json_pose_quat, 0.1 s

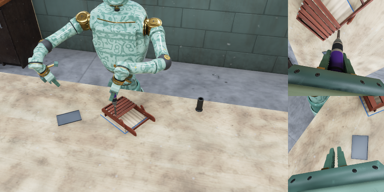R 482 -293 191, -32 27 -91, 65 76 0, 9. L 571 98 231, 3 -35 -94, 100 8 0, 32. Base. Camera 1659 533 1214, -74 -17 -65, -22 98 0
{"right": {"position": [0.482, -0.293, 0.191], "rotation": [0.204, -0.340, -0.915, -0.073], "gripper": 0.009}, "left": {"position": [0.571, 0.098, 0.231], "rotation": [0.132, 0.668, 0.722, -0.121], "gripper": 0.032}, "base": [0.000, 0.000, 0.000]}

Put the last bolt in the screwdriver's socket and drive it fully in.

{"right": {"position": [0.482, -0.293, 0.192], "gripper": 0.010}, "left": {"position": [0.572, 0.102, 0.227], "gripper": 0.000}}
